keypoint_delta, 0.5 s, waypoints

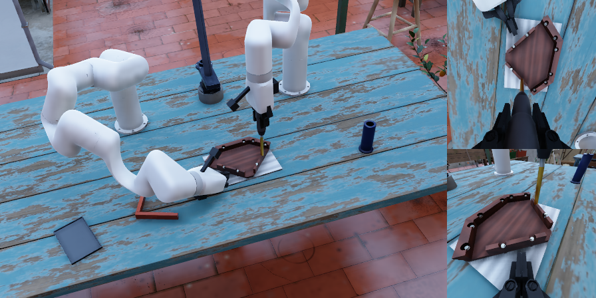R -81 1082 1073, 56 52 65, 76 0 -65, 0. L 49 923 1168, 1 100 -1, -43 1 90, 33. Camera 1113, -5 67 74, 100 7 0

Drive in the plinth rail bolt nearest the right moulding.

R499509502499502498499502498 L500502500515500472486501532
